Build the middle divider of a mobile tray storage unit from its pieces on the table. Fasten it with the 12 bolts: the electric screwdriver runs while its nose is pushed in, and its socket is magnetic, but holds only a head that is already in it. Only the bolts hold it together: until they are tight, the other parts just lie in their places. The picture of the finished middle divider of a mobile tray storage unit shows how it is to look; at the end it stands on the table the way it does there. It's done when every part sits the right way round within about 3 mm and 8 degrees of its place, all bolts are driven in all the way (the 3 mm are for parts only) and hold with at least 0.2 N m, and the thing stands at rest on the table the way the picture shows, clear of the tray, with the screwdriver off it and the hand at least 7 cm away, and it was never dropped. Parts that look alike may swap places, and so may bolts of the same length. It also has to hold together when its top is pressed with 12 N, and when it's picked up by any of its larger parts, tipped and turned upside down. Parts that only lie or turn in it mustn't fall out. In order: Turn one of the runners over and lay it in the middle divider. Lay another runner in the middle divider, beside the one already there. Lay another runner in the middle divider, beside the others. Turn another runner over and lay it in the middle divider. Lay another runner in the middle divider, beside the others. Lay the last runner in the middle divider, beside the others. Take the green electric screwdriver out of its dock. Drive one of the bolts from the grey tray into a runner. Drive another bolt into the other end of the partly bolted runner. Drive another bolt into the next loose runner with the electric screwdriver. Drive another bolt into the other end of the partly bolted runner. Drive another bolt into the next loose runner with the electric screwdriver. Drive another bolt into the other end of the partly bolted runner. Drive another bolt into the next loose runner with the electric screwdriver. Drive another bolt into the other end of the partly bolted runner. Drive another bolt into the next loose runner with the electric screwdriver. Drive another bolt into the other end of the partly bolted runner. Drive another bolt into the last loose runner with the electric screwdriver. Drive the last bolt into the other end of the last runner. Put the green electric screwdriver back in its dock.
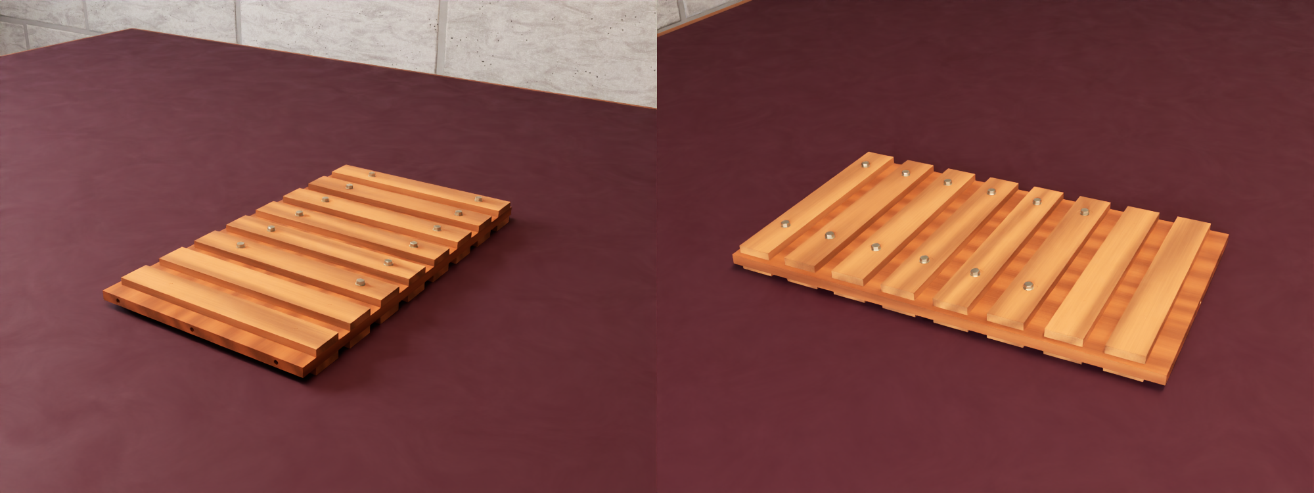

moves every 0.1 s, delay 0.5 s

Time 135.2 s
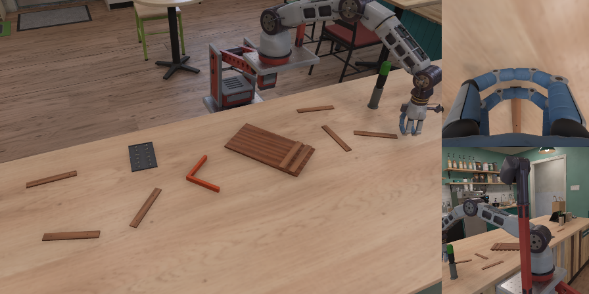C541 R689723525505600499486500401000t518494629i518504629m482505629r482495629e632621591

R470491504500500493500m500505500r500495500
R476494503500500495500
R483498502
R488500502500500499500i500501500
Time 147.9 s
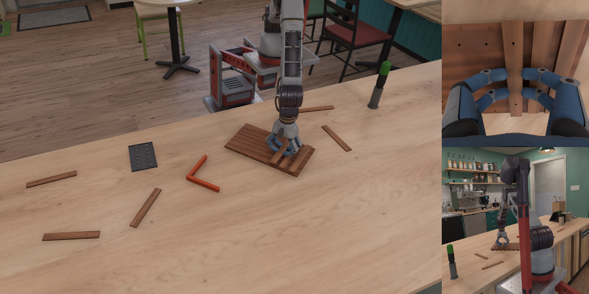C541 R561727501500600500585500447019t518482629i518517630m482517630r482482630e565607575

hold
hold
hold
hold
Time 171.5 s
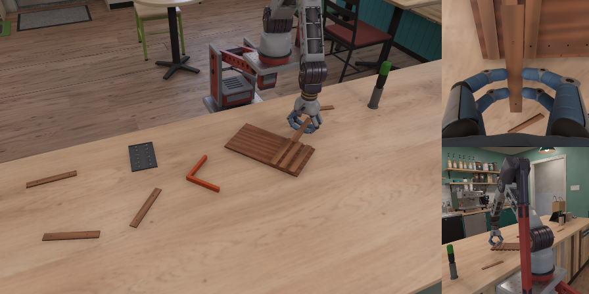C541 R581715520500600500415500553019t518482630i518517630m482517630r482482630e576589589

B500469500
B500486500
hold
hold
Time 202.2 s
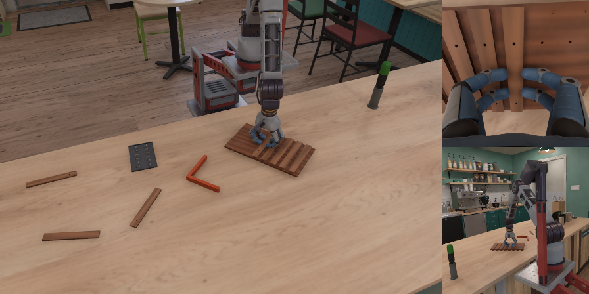C541 R545728513500600499416501554019t518482630i518517630m482518630r482483630e544593574

R500501500
R500500500t500497501i500500499m500501499r500499500
R500499500t500495501i500502500m500502500r500497500
Rt500495501m500503500
Rt500497500
hold
R500499500i500501500
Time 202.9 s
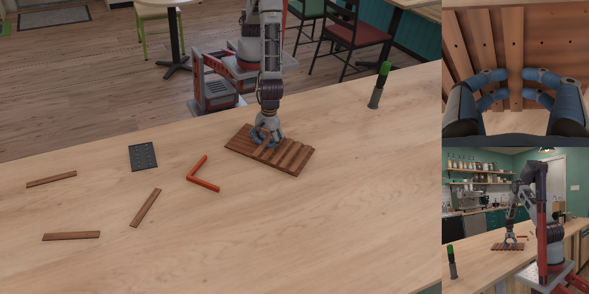C541 R545728513500600499416501554019t518482630i518517630m482518630r482483630e544593574

R500497500
R501494500t500501500
R501492500i500501500
R500491500i500501501m500500501
R499492500t500501501r500499501
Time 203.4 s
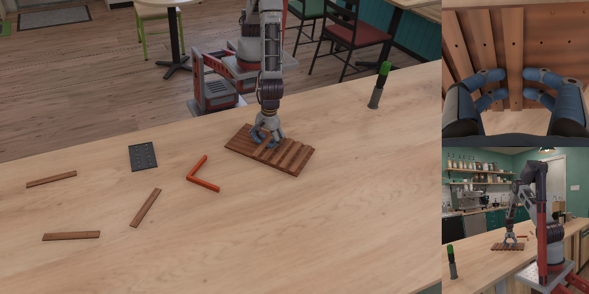C541 R545728513500600500416500554025t518478630i518519629m482520630r482480630e544593574

R500494500
R500496500
hold
R500499500
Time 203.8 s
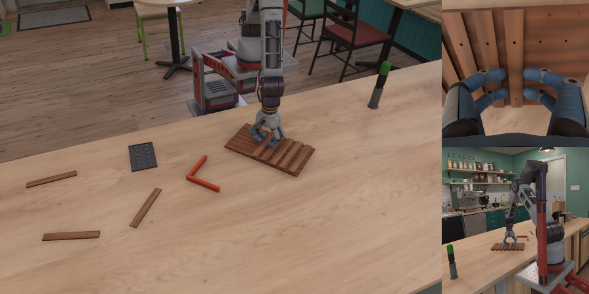C541 R545725513500600500416500554026t518478630i518520630m482520630r482480630e544591575

hold
hold
hold
hold
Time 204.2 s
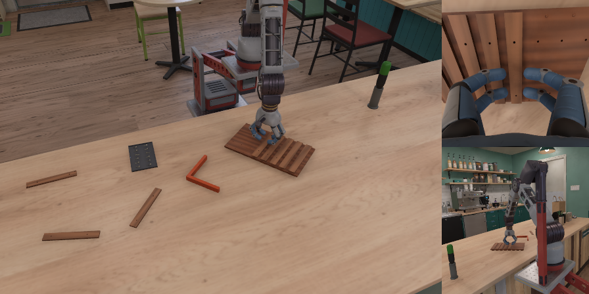C541 R545723513500600500416500554026t518479631i518521630m482521631r482479631e544590576

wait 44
B500496500
B500491500
B500484500
B500478500
B500472500
B500467500
B500462500
B499457500
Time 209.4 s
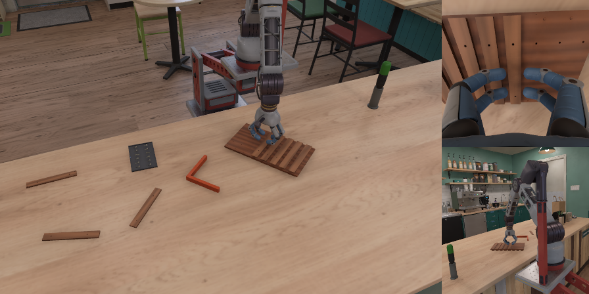C541 R544723512500600500416500554026t518479631i518521630m482521631r482479631e542590576

B499452500
B500447500
B500443500
B500439500
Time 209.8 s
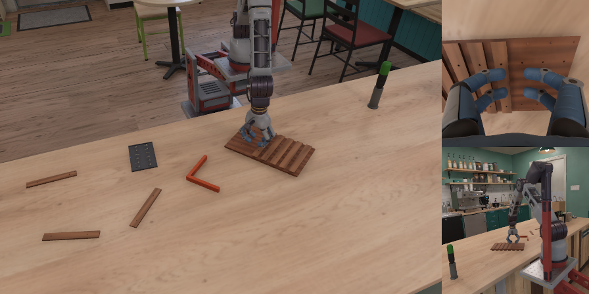C541 R534723508500600500416500554026t518479631i518521630m482521631r482479631e532590572

B500436500
B500433500
B500430501
B499428501
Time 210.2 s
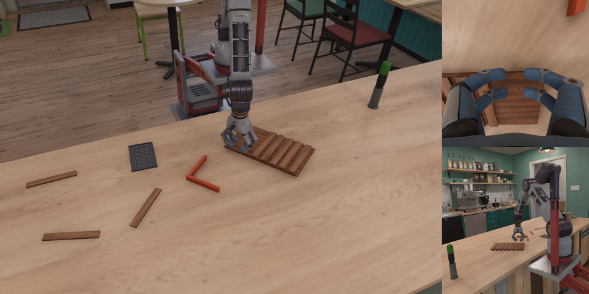C541 R515723501500600500416500554026t518479631i518521630m482521631r482479631e513590564

B499426500
B500425500
B500424500
B500424500
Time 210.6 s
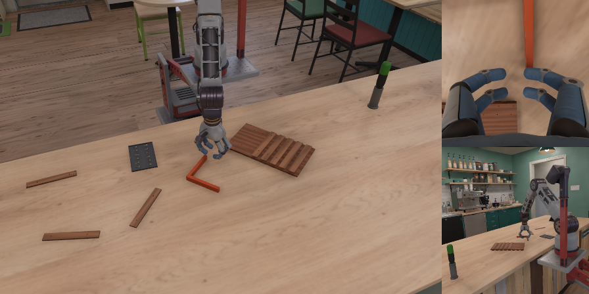C541 R490723491500600500416500554026t518479631i518521630m482521631r482479631e488590554

B500425500
B499426500
B499426500
B500428500
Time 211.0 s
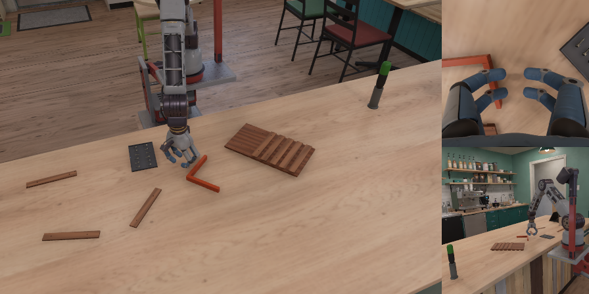C541 R461723479500600500416500554026t518479631i518521630m482521631r482479631e459590542

B500430500
B500433500
B500436500
B499440500
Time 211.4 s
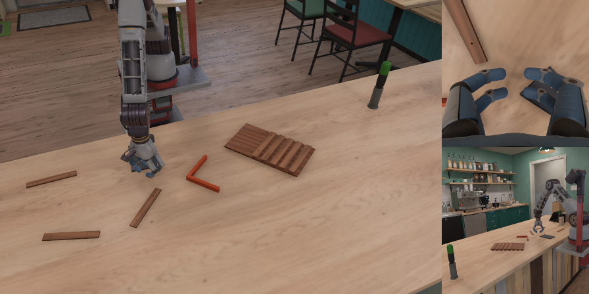C541 R432723467500600500416500554026t518479631i518521630m482521631r482479631e430590531

B499443500
B500447500
B500452501
B500457501
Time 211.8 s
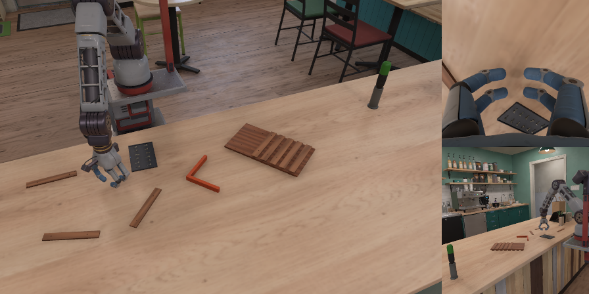C541 R404723456500600500416500554026t518479631i518521630m482521631r482479631e402590519

B500462500
B500467500
B500473500
B500479500
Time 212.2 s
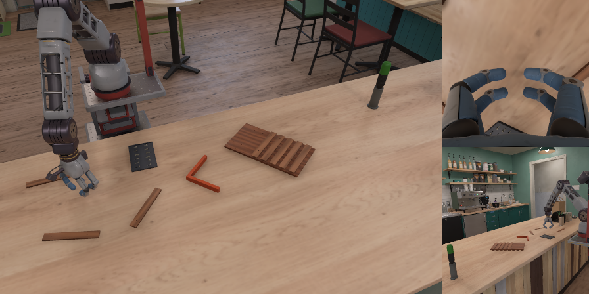C541 R381723446500600500416500554026t518479631i518521630m482521631r482479631e379590510

B500485500
B500491500
hold
hold
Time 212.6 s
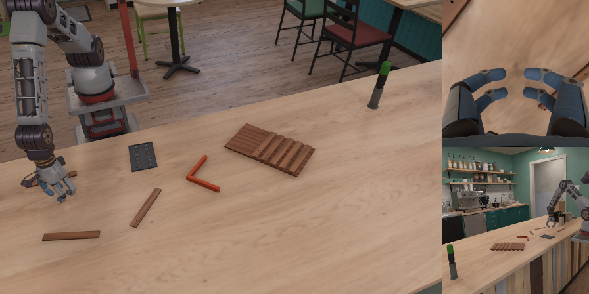C541 R366723440500600500416500554026t518479631i518521630m482521631r482479631e364590504

hold
hold
hold
hold
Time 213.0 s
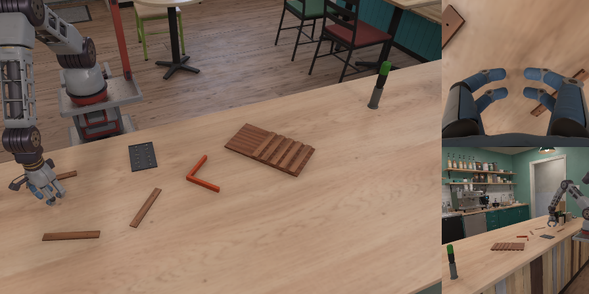C541 R360723438500600500416500553026t518479631i518521630m482521631r482479631e358590501

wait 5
Rt500499500i500501500m500501500r500499500
R500497500500497500500t500496500i500505500m500505500r500496500
R500494501500493499500t500492500i500508500m500508500r500492500
R499491503500487498500t500490500i500510500m500511500r500490500
R498490504501483498500t500490504i500511505m500511505r500489505
R497489507501478497500
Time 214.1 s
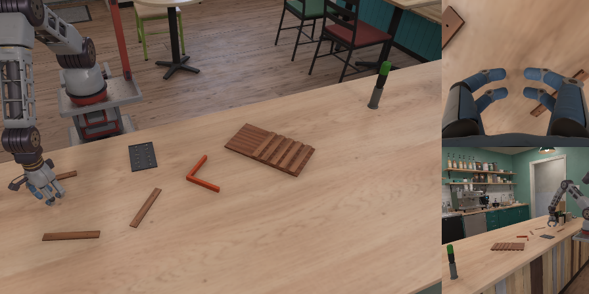C541 R360723438500600500416500554026t518479631i518521630m482521631r482479631e358590501

R497489509500474497500
R496489511500471496500
R496491511500469496500
R496492511499468495500
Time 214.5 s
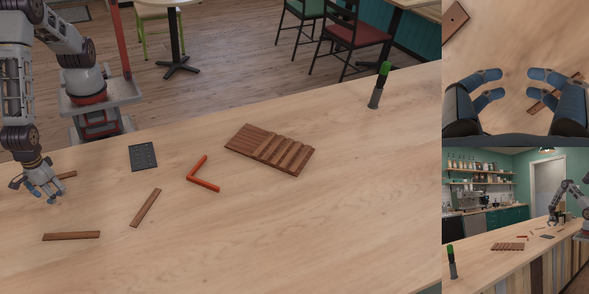C541 R360720438501600500410501545040t518472631i518527631m482527631r482472631e357588502

R497494512499468495500
R496495512499468495500
R496494511498468495500
R496495511497468495500
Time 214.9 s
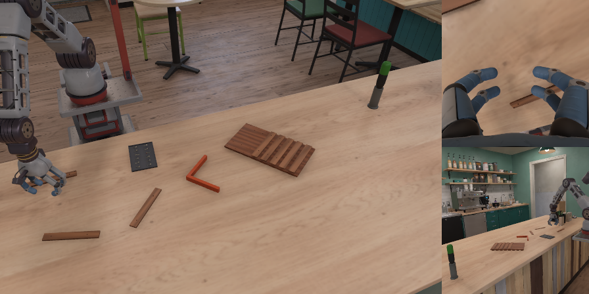C541 R359716442505600501401505509054t518465635i518535635m482535636r482465636e355585506

R496496512497468494500
R496496512497468494500
R497496511497468494500
R497496512496468494500
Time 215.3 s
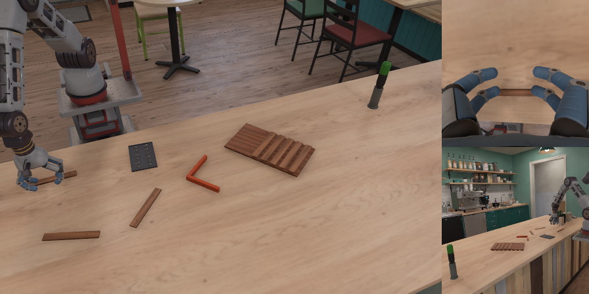C541 R357713447511599504408512463054t518465635i518535635m482535636r482465636e353582509

R496496512495468494500
R496496513494469494500
R496498514495469494500
R496498514495470494500
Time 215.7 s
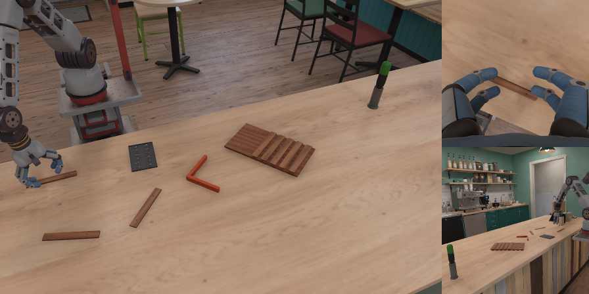C541 R356711451517598506436515425054t518465635i518535635m482535636r482465636e350580512

R496499514495473494500
R496499513495477494500
R496501511495481495500
R497502509497486497500
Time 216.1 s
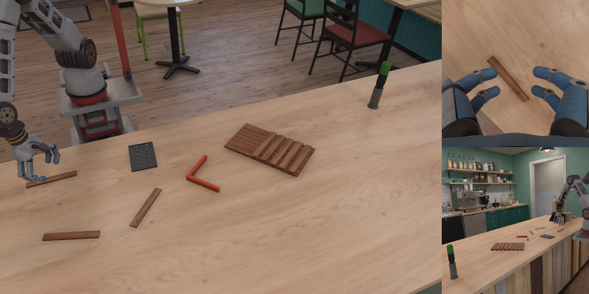C541 R355709457522597507478512403054t518465635i518535635m482535636r482465636e348578515

R498502506498490498500
R499503504499493499500
R499503503499496499500
R500502501499498499500
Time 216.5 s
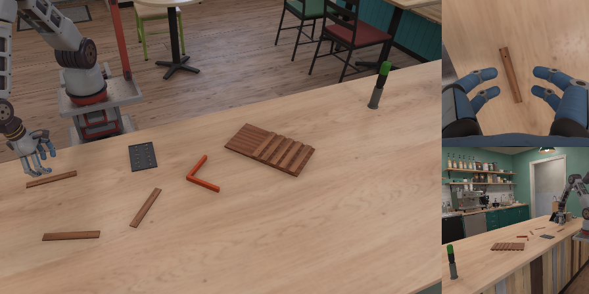C541 R353708463527596510518505402054t518465635i518535635m482535636r482465636e345576517

R500501500
hold
hold
hold
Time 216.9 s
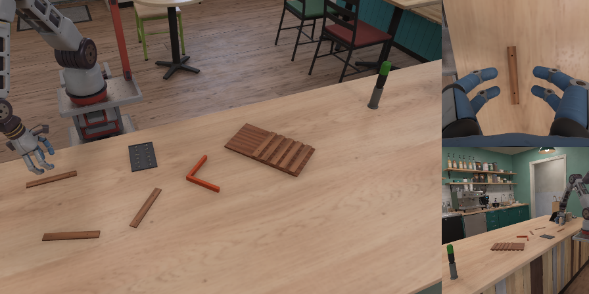C541 R352709466529595511534500406054t518465635i518535635m482535636r482465636e344576518

hold
hold
hold
hold
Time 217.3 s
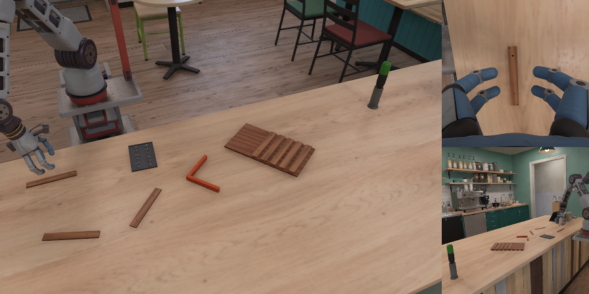C541 R352710466529595510536499407054t518465635i518535635m482535636r482465636e344576517

hold
R498501500t500503496i500497496m500498496r500502496
R495503499501500498500t500506496i500494495m500494495r500506495
R492506498502500495500i500495496m500495496
R491509497503500492500t500502499i500496498m500496498r500504498
R489510497504499490500i500496499m500496499r500503499
R488511497505499488500i500496500m500495500r500504500
R487512496505500487500t500501500
R486513496505500486500t500503500i500498500m500498500
R487514496505500486500t500503499i500498499m500498499r500502499
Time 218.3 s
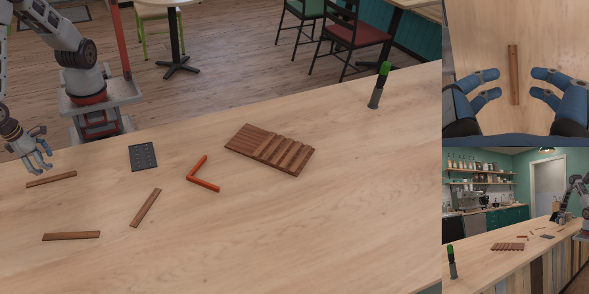C541 R351711466532594512536499407044t518470631i518531631m482531631r482469631e342578515

R488514497505500487500t500505498i500494497m500494497r500506497
R490514497504500489500t500507497i500489496m500489496r500511496
R492514498503500492500t500507498i500490496m500490496r500510496
R494513498502500495500t500499501i500504502m500505502r500496502
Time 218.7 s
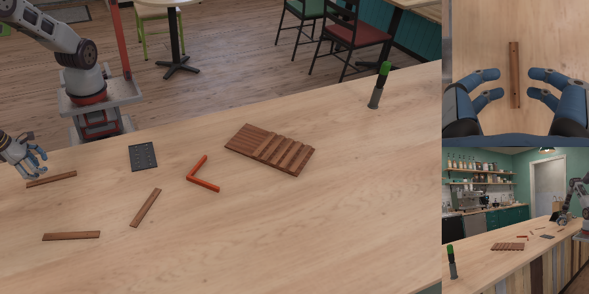C541 R346716465547586518536500407040t518470631i518527631m482526631r482473631e333586508

R496510499501500497500t500496502
R498508500
R499505500t500498501
R500503500
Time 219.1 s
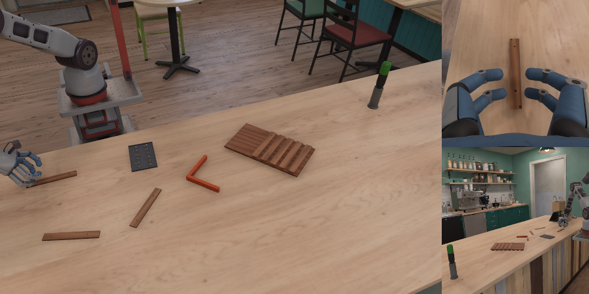C541 R341721463562575524537499407029t518476629i518521628m482521628r482479629e323598500

R500502500
hold
hold
hold
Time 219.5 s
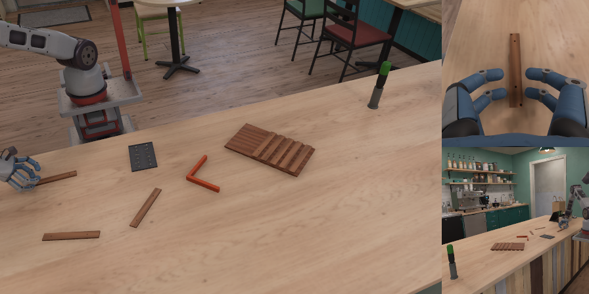C541 R339725463566571525537499407033t518475630i518524630m482524630r482476630e320604497

hold
hold
hold
hold
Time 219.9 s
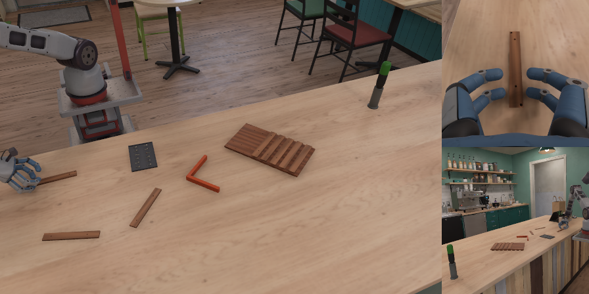C541 R339726463566571525537499407034t518474631i518525630m482525630r482475630e319605497

R500501500
R500502500
R500503499
R500503500
R500502500
R500502500
R500500500
Rr500499501
hold
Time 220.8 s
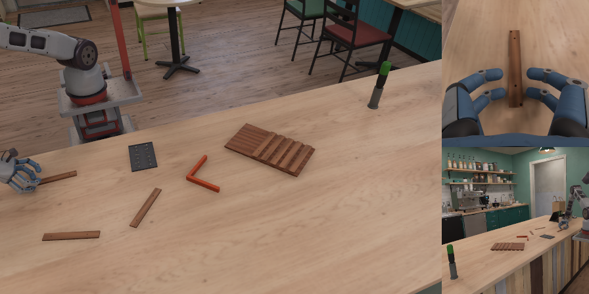C541 R339727463566571525537499407034t518474631i518525630m482525630r482475630e319605496

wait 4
Rt500504500i500497500m500497500r500503500
Rt500507500i500494500m500493500r500507500
Rt500510500i500490500m500490500r500510500
Rt500504500i500496500m500495500r500505500
Rt500502498i500494497m500494497r500506497
Rt500506495i500488493m500487492r500513492
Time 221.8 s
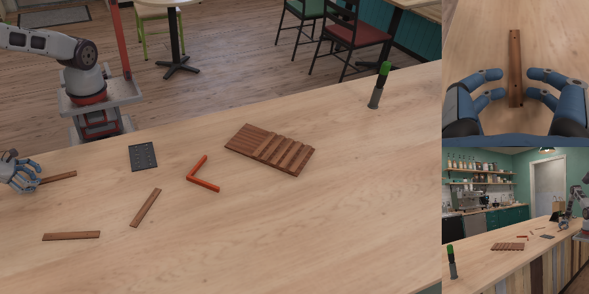C541 R339727463566571525537499407034t518474631i518525630m482525630r482475630e319605496

Rt500512492i500480488m500479487r500521487
Rt500511493i500482489m500478486r500522486
Rt500506497i500490495
Rt500503499i500495498m500479487
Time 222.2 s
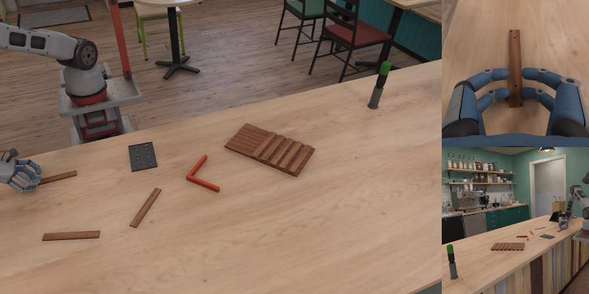C541 R339727463566571525537499407018t518483631i518517630m482518631r482482631e319605496

Rr500521487
Rt500502499i500496498m500480488r500520488
Rt500501500i500498499m500482490r500518490
Rt500499500i500499500m500484491r500516491
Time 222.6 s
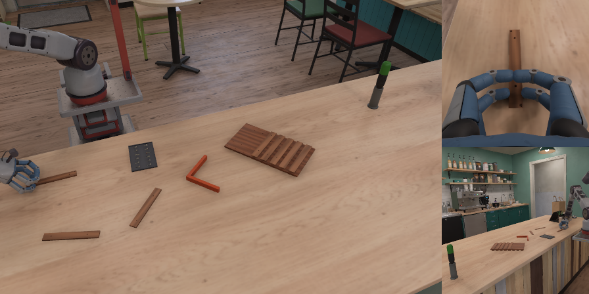C541 R339727463566571525537499407000t518490626i518504624m482517629r482483629e319605496

Ri500501500m500485492r500515492
Rt500498501i500501501m500486493r500514493
Ri500502501m500487493r500513493
hold
hold
hold
hold
Rt500500499i500499499r500514492
Rt500501499m500486492
hold
Ri500499500m500485492r500515492
Ri500499500
hold
hold
hold
Rm500486492
Rr500514492
Ri500501500
hold
hold
hold
hold
Ri500499500
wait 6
Ri500501500
hold
hold
hold
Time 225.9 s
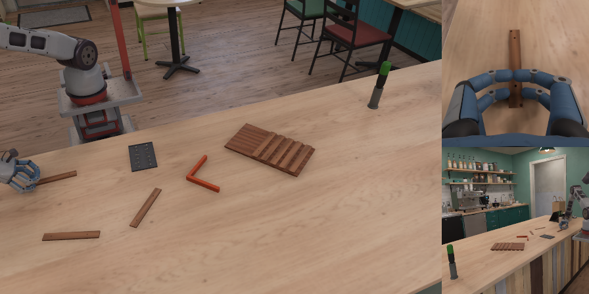C541 R339727463566571525537499407000t518490626i518505624m482517629r482483630e319605496

Ri500499500
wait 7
R500501500
R500498500500500501500
R501493500499500503500m500486493
R501488500498500505500
R501485500497500507500
R501482500496500510500i500501500
R502479501495500512500t500499500
R503477502495500514500
R504476502494500516500
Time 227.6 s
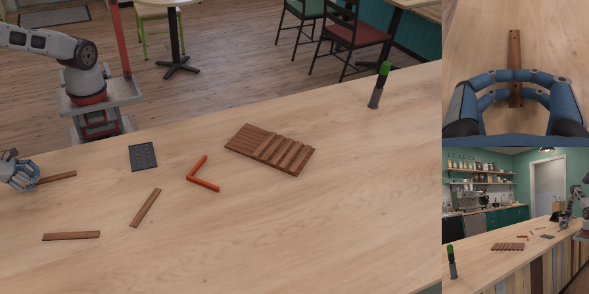C541 R339726463564572525537500407000t518490626i518505624m482518629r482483629e320604497

R504477501494500518500t500501500i500499500m500486492
R504478502494500518500i500498499m500485491r500515491
R504479502494499518500m500484491r500516491
R504480502493499518500m500485491r500515491
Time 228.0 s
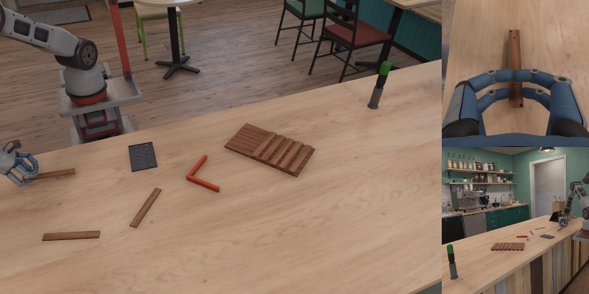C541 R340719463554582520536499407000t518489626i518505624m482518630r482483629e326593503

R504482502493500518500m500485492r500515492
R504483502493500518500i500500501
R505485501494500517500m500486492r500514492
R505486501494500517500i500501500
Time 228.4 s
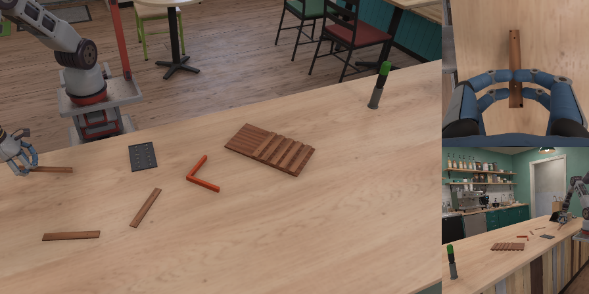C541 R341710463532594512536500407000t518490626i518505624m482518629r482483629e337580515

R504488502493500518500t500499501m500486493r500514493
R504489502493500518500t500499500i500501500m500487493r500513493
R503491501493500518500
R503492501493500518500
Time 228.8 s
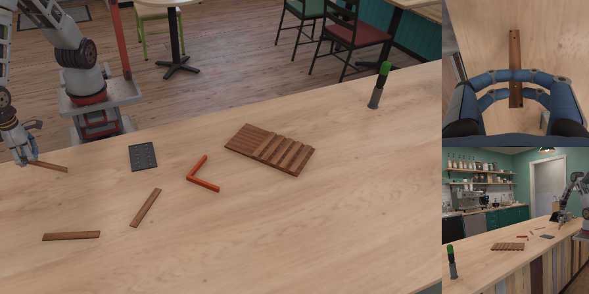C541 R342702464507600502537500407000t518490626i518504624m482517629r482483629e347571526

R503494501493500518500r500514493
R503495500493501518500t500501500i500499500m500486492r500514492
R502498501493501518500i500499499
R502499501493500518500r500514492
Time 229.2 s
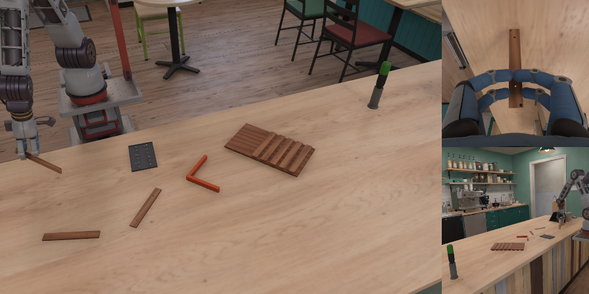C541 R343697464481598493537500407000t518489626i518505624m482517629r482483629e354566533

R502501501493500518500
R502503500493500518500i500500501
R501506500493500518500r500513493
R500508500493500517500t500499500i500501501m500487493
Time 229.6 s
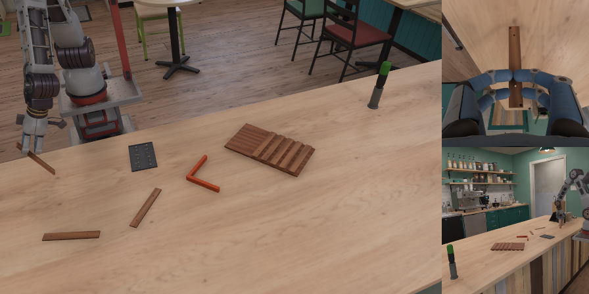C541 R343694465457589483537500407001t518489626i518505624m482517629r482483629e361566535

R499510500494500516500
R499510500494500515500
R500510499495500513500
R499510499496500510500i500500499
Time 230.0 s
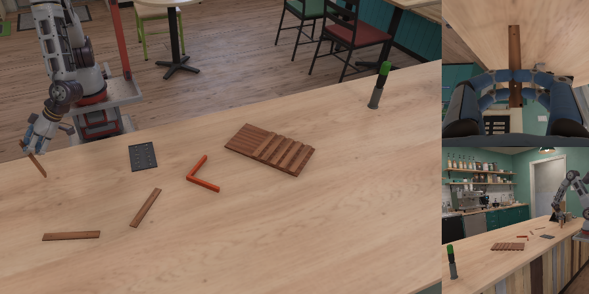C541 R344694465436573475537500407000t518490626i518505624m482517629r482483629e369569530

R499510500497500507500t500501500i500499499
R499509501498500505500r500514492
R500506500499500503500m500486492
hold
